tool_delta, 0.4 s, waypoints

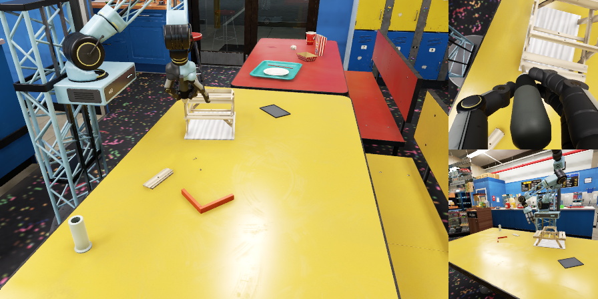R -169 498 1328, -3 91 41, 99 -3 12, 25, tips 0 -22 175, 30 17 178, 0 27 177, -30 95 176. Base. Camera 729, 0 49 87, 100 1 0

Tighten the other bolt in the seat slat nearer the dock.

R510500492500495500485t500524489i500478490m500478492r500500500 B500500500
